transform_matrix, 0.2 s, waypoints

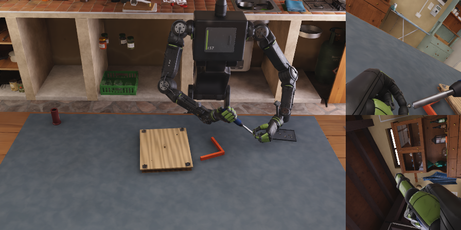R 487 46 273, 7 65 75, 99 -10 0, 0, tips 65 95 80, 22 45 72, 5 44 73, -11 41 73, -29 45 71. L 476 159 76, 6 -94 -33, -100 -6 0, 0, tips 18 -39 106, 19 -52 108, 6 -43 71, -9 -40 63, -21 -39 57. Base. Camera 1916 -252 1201, -82 0 -57, 0 100 1
right matrix: -0.081 0.995 0.065 0.487 -0.750 -0.104 0.654 0.046 0.657 0.004 0.754 0.273; gripper: 0.000; thumb: 0.065 0.095 0.080; index: 0.022 0.045 0.072; middle: 0.005 0.044 0.073; ring: -0.011 0.041 0.073; little: -0.029 0.045 0.071
left matrix: 0.016 -0.998 0.059 0.476 -0.328 -0.061 -0.943 0.159 0.945 -0.004 -0.328 0.076; gripper: 0.000; thumb: 0.018 -0.039 0.106; index: 0.019 -0.052 0.108; middle: 0.006 -0.043 0.071; ring: -0.009 -0.040 0.063; little: -0.021 -0.039 0.057
base: 0.000 0.000 0.000

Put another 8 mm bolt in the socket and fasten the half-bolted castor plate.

right matrix: -0.081 0.995 0.066 0.487 -0.750 -0.104 0.653 0.046 0.656 0.003 0.755 0.274; thumb: 0.064 0.095 0.079; index: 0.022 0.045 0.068; middle: 0.005 0.044 0.068; ring: -0.012 0.041 0.068; little: -0.029 0.045 0.070
left matrix: 0.016 -0.998 0.059 0.475 -0.328 -0.061 -0.943 0.159 0.945 -0.004 -0.328 0.077; thumb: 0.018 -0.041 0.105; index: 0.019 -0.051 0.107
